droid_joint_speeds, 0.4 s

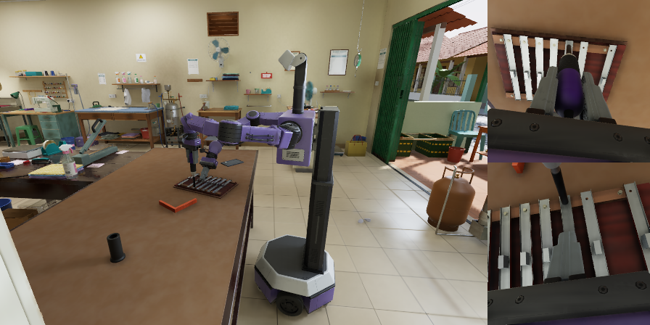R joints 94 -2 58 66 138 27 -55, 549 186 52, 11 71 -70, 99 -15 1, 0. L joints 106 49 77 88 -45 -107 -33, 559 264 179, 1 -1 -100, 97 -24 1, 30. Torso joints 681. Base. Camera -65 1325 581, 29 -90 -33, -95 -30 0

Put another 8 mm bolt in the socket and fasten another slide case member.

[0.00, 0.00, 0.00, 0.00, 0.00, 0.00, 0.00, 1.00, -0.01, 0.00, 0.00, 0.00, -0.01, 0.01, -0.01, 1.00, 0.000, 0.000, 0.000, 0.000]
